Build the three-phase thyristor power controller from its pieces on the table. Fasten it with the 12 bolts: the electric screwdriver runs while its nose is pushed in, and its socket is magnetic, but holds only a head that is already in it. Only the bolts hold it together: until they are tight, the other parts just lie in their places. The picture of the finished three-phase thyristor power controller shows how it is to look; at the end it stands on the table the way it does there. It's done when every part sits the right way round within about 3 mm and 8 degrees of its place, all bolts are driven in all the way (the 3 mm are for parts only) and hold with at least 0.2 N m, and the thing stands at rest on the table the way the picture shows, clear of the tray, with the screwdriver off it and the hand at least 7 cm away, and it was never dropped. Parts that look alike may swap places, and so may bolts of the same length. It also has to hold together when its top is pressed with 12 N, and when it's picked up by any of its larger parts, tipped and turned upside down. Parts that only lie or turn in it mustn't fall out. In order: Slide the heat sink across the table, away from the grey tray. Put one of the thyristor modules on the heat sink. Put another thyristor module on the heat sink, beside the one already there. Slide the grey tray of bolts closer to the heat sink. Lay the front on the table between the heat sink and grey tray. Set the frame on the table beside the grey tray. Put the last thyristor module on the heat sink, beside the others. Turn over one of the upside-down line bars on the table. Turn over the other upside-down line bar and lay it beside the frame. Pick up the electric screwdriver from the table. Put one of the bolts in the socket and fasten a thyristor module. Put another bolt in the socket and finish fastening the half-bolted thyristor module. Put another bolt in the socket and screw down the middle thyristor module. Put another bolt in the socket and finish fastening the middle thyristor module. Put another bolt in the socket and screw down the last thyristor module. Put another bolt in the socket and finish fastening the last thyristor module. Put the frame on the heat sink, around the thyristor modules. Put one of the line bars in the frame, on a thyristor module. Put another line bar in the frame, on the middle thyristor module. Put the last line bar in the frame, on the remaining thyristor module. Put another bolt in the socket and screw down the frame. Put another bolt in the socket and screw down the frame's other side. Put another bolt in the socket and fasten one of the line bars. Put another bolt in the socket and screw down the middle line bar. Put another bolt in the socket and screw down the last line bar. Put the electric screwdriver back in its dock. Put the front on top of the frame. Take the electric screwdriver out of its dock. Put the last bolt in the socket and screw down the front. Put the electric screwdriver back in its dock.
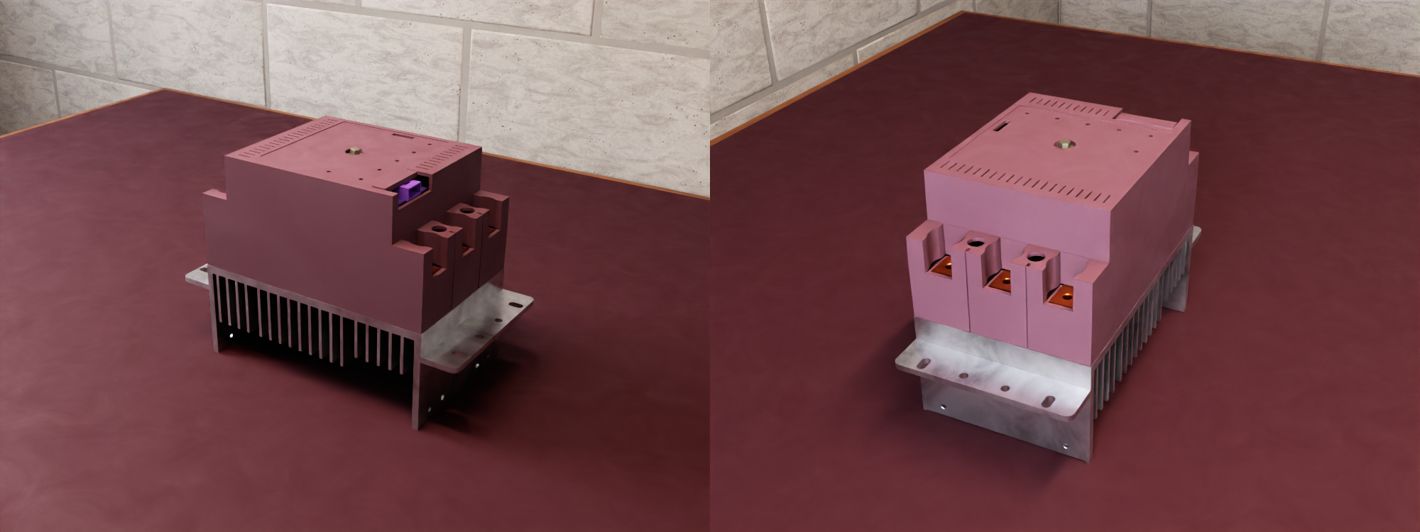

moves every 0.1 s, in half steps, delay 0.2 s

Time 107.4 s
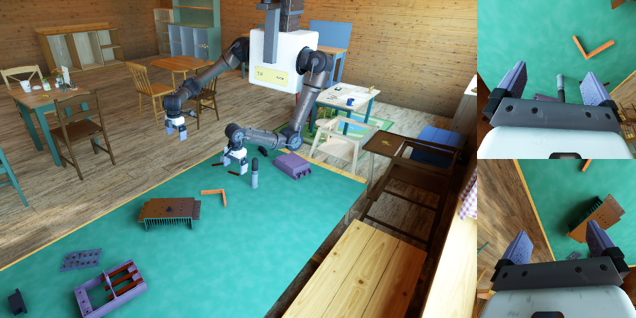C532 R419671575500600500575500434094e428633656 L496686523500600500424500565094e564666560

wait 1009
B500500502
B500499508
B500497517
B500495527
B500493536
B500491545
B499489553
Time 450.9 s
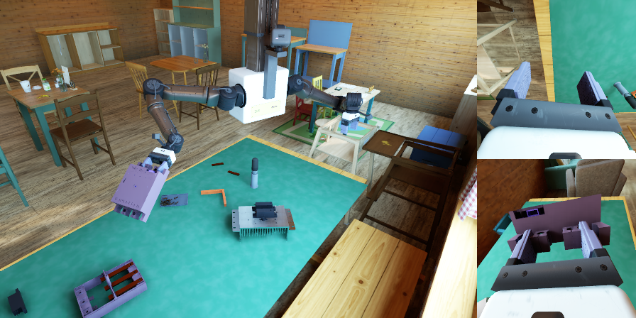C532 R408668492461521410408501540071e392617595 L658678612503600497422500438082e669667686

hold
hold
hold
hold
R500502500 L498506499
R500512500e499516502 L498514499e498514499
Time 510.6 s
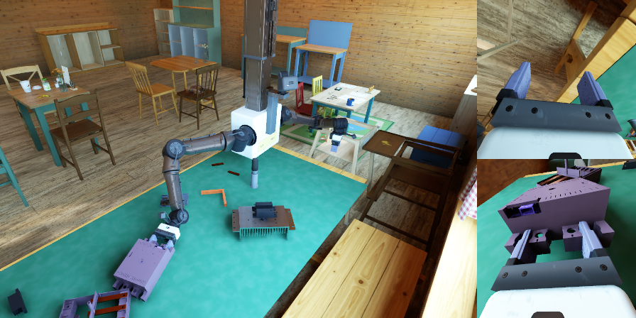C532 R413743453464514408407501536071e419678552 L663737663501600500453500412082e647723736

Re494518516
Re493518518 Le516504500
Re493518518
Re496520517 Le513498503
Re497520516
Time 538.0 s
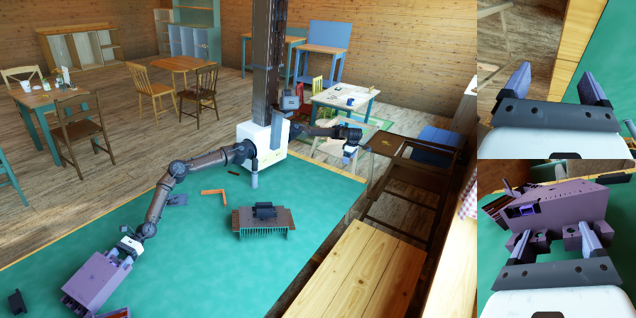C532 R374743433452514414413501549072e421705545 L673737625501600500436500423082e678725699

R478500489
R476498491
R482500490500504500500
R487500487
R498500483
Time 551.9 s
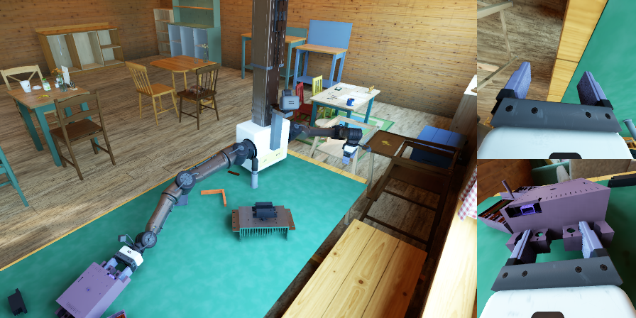C532 R377744421451513414413502549072e432713532 L673737625500600500436500423082e678725699

R497500500
hold
hold
hold
hold
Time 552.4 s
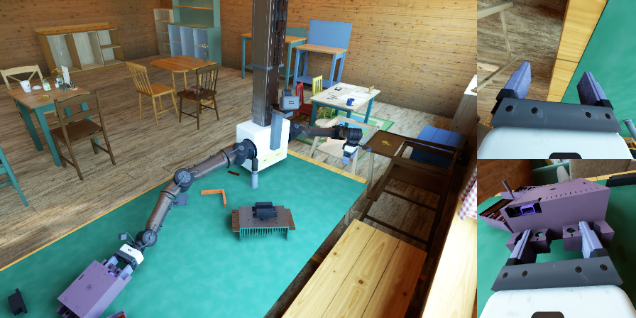C532 R377744423452513413413502549072e429712535 L673737625501600500436500423082e678725699

hold
hold
hold
hold
hold
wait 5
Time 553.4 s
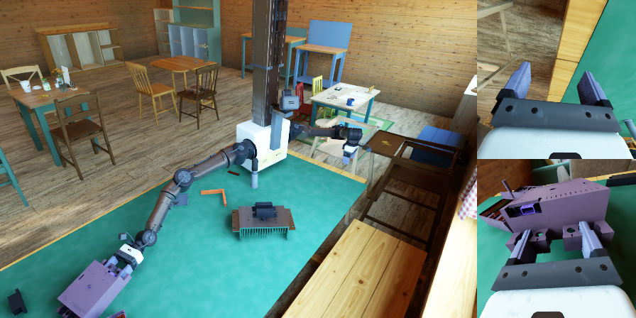C532 R377744423452513413413502549072e429712535 L673737625501600500436500423082e678725699

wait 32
R499498502
R503492503497502500500
R508482506496502502500
R512478507496502502500
R512478507496500502500
R507486504
hold
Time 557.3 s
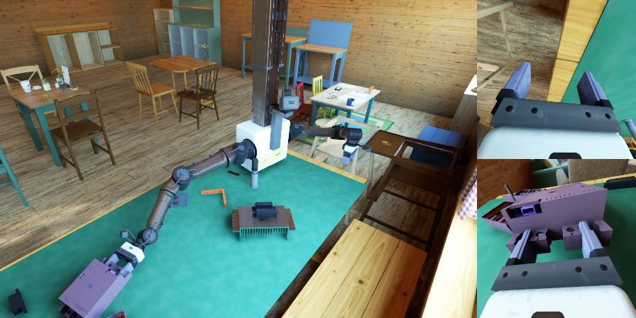C532 R378741425451511414413502550072e427710537 L673737625500600500436500423082e678725699

R501496498
hold
hold
hold
hold
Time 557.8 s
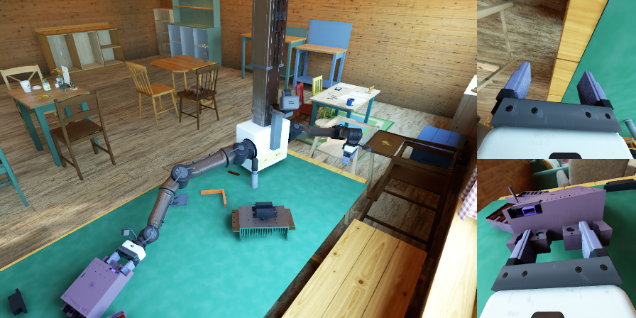C532 R379739425451511414413502550071e426709539 L673737625501600500436500423082e678725699

R506486505495500503500
R522458518491502505500
R539438522488502508500e469480544
R551442504488502508500 Le500500500
R550460487e499500502
R531478484495500503500 Le499492504
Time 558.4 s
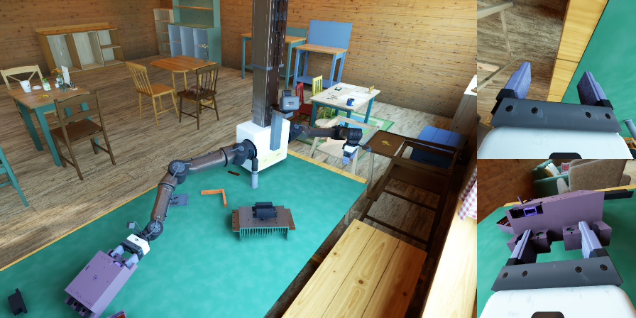C532 R383733428449506414414502551071e422705544 L673737625501600500436500423082e678726699

Re501508498
Le499494502
Re499506502
hold
hold
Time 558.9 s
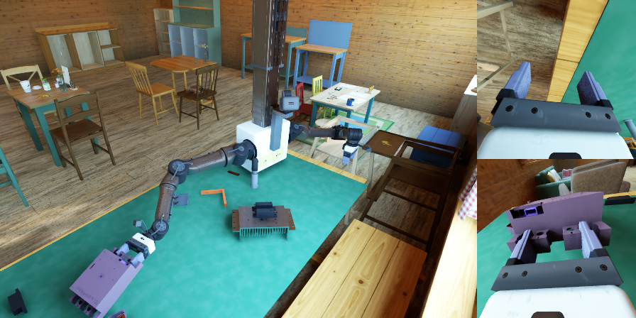C532 R390728427449501414414501551072e422705544 L673737625500600500436500423082e678726699

hold
hold
hold
R505498494
R513496487
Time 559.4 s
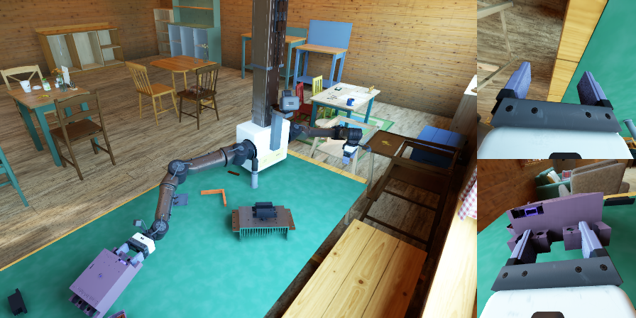C532 R390728427449501414414502551071e422705545 L673737625501600500436500423082e678726699

R520496483
R520496483
R518496484
R516494484496502502500
R516494484
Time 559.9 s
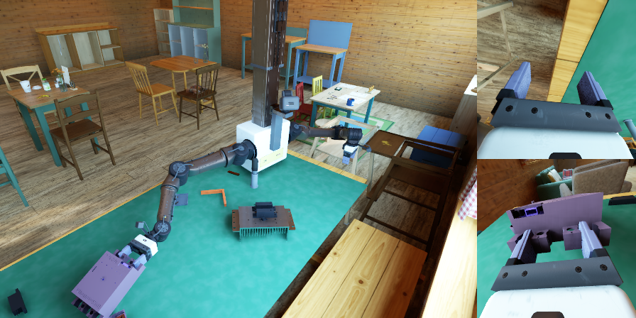C532 R394727423449502414414501551071e423706542 L673737625501600500436500423082e678726699

R517494483
R510496488
hold
hold
hold
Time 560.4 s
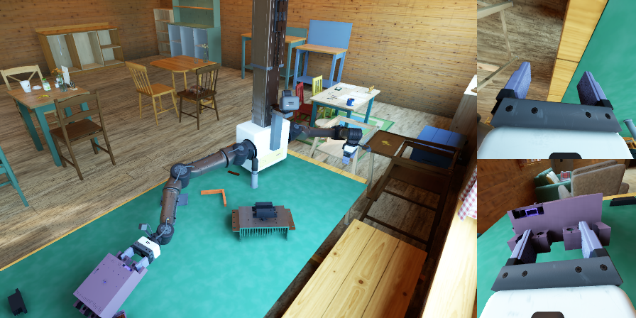C532 R397727420446500416416501554071e426708539 L673737625501600500436500423082e678726699

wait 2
R508498491
R514496486
R521496481497494500500
R525496476
R528496476496492499500
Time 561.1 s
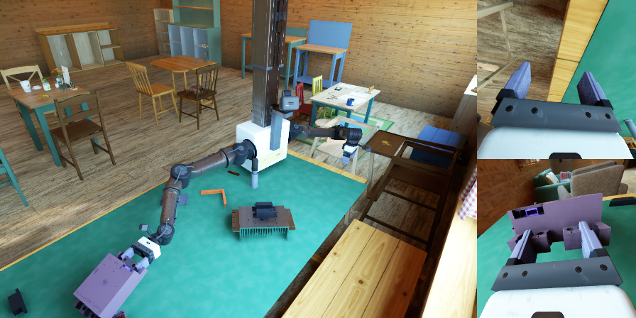C532 R397727420446500416416501554071e426708538 L673737626500600500436500423082e678726699

R530496476
R530496476
R529498475
R526498472
R517498467
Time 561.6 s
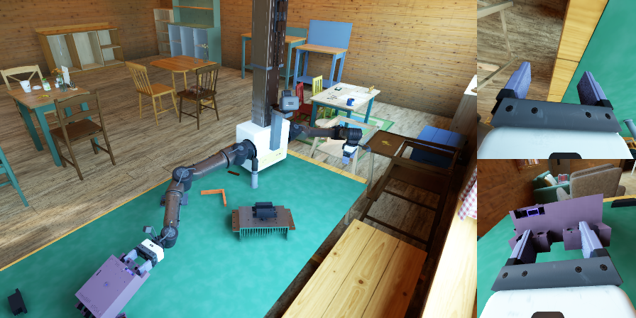C532 R401726416443499418418500557072e429710534 L673737626500600500436500423082e678726699

R511500468
R512500476
hold
hold
hold
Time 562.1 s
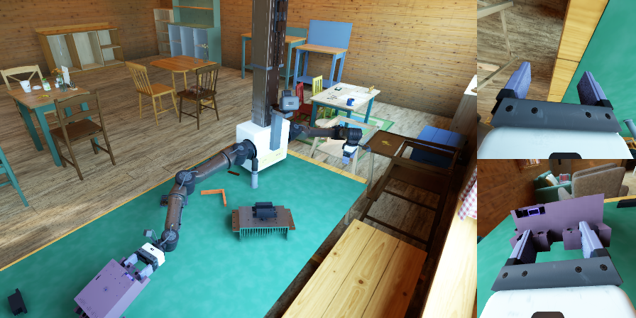C532 R403726412444499417417500556073e434712530 L673737626500600500436500423082e678726699

hold
R506500489
R501502483
R496504476
R496506476
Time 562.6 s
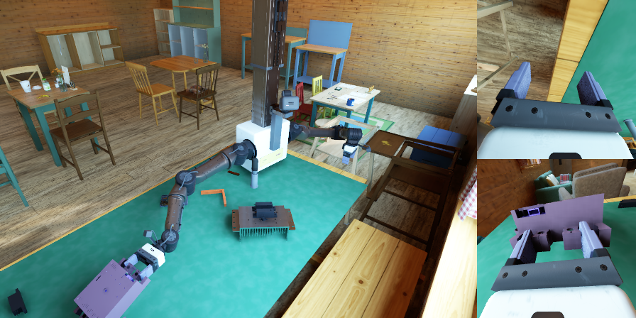C532 R403726411445499417417501555073e434712530 L673737626500600500436500423082e678726699

R498504475500494497500
R496502476e521502481
R495504475
R495508472501494498500
R495514472
